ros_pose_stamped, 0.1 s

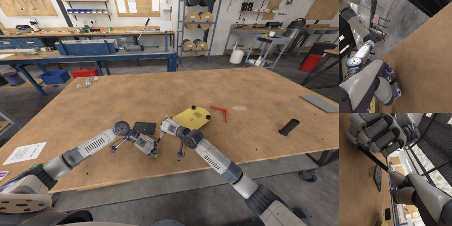R 578 144 68, 73 39 -56, -13 88 45, 0, tips 35 64 103, 20 38 67, 5 37 67, -9 33 63, -21 31 61. L 440 172 0, 40 -30 -87, 52 85 -5, 2, tips 18 -34 106, 19 -60 108, 7 -44 73, -10 -41 62, -22 -40 57. Base. Head 12 42. Camera 132 17 582, 73 15 -67, 20 -98 0
right_pose: {position: {x: 0.5781, y: 0.1440, z: 0.0676}, orientation: {x: 0.033, y: 0.883, z: 0.238, w: 0.402}}
right_gripper: {position: 0.0000}
right_thumb: {thumb_x: 0.0353, thumb_y: 0.0643, thumb_z: 0.1027}
right_index: {index_x: 0.0203, index_y: 0.0381, index_z: 0.0675}
right_middle: {middle_x: 0.0055, middle_y: 0.0367, middle_z: 0.0675}
right_ring: {ring_x: -0.0092, ring_y: 0.0325, ring_z: 0.0635}
right_little: {little_x: -0.0214, little_y: 0.0308, little_z: 0.0613}
left_pose: {position: {x: 0.4395, y: 0.1715, z: 0.0004}, orientation: {x: 0.254, y: 0.932, z: -0.094, w: 0.240}}
left_gripper: {position: 0.0024}
left_thumb: {thumb_x: 0.0177, thumb_y: -0.0343, thumb_z: 0.1065}
left_index: {index_x: 0.0185, index_y: -0.0597, index_z: 0.1082}
left_middle: {middle_x: 0.0067, middle_y: -0.0437, middle_z: 0.0728}
left_ring: {ring_x: -0.0100, ring_y: -0.0411, ring_z: 0.0621}
left_little: {little_x: -0.0216, little_y: -0.0395, little_z: 0.0565}
base: {forward: 0.0000, left: 0.0000, turn_left: 0.000}
head: {pan: 0.206, tilt: 0.731}

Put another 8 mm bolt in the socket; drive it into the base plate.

right_pose: {position: {x: 0.5808, y: 0.1418, z: 0.0718}, orientation: {x: 0.033, y: 0.883, z: 0.237, w: 0.404}}
right_thumb: {thumb_x: 0.0347, thumb_y: 0.0656, thumb_z: 0.1020}
right_index: {index_x: 0.0212, index_y: 0.0472, index_z: 0.0575}
right_middle: {middle_x: 0.0051, middle_y: 0.0456, middle_z: 0.0580}
right_ring: {ring_x: -0.0111, ring_y: 0.0426, ring_z: 0.0525}
right_little: {little_x: -0.0215, little_y: 0.0392, little_z: 0.0473}
left_pose: {position: {x: 0.4384, y: 0.1713, z: 0.0040}, orientation: {x: 0.254, y: 0.932, z: -0.093, w: 0.240}}
left_gripper: {position: 0.0044}
left_thumb: {thumb_x: 0.0175, thumb_y: -0.0334, thumb_z: 0.1067}
left_index: {index_x: 0.0178, index_y: -0.0612, index_z: 0.1080}
left_middle: {middle_x: 0.0057, middle_y: -0.0438, middle_z: 0.0742}
left_ring: {ring_x: -0.0100, ring_y: -0.0412, ring_z: 0.0640}
left_little: {little_x: -0.0213, little_y: -0.0397, little_z: 0.0579}
base: {forward: -0.0001, left: 0.0001, turn_left: 0.000}
head: {pan: 0.205, tilt: 0.731}
